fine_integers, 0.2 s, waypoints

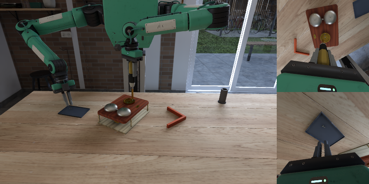R 445 -329 62, 22 21 -95, -65 76 2, 10. L 438 24 238, 0 1 -100, -75 -66 -1, 28. Base. Camera 1284 92 537, -90 -4 -43, -4 100 -1
44479,-32937,6180,-9813,26801,1790,1003,43759,2434,23800,-28601,12835,-17,2845,0,0,0

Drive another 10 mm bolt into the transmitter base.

44265,-33057,6181,-7731,27686,1372,1003,43775,2437,23894,-28605,12830,-22,0,0,20,-1
